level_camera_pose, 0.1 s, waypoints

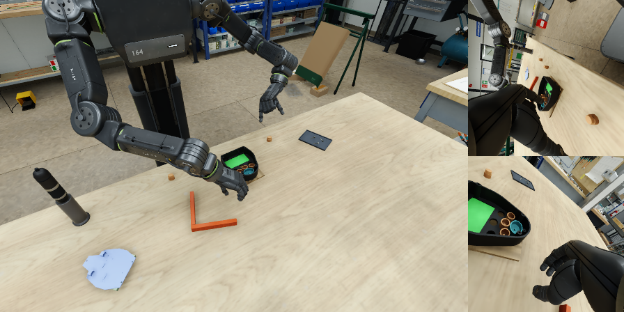R -10 573 431, 0 100 0, 100 0 7, 24, tips 12 21 105, 18 58 105, 3 58 105, -11 58 103, -23 59 92. L 137 499 728, 24 87 -43, 87 0 49, 61, tips 12 10 103, 13 -89 104, 5 -37 62, -9 -34 55, -18 -33 50. Base. Camera 617, -1 70 72, 100 1 0
R497643358500600500600500507024t500500500i500500500m500500500r500500500l500500500 L534625432524587457587500549061t500500500i500500500m500500500r500500500l500500500 B500500500

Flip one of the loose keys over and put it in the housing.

R497644358501600501600499507025l500499500 L534626432525587457587500550053t500493501i500507501 B500499500
